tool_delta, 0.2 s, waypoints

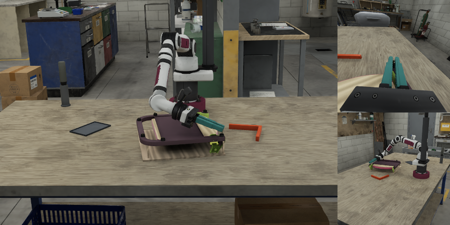R 164 536 1539, 89 30 -34, -36 0 -93, 6. Camera 635, -1 29 96, 100 3 0

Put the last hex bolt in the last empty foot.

R497501500500500500494
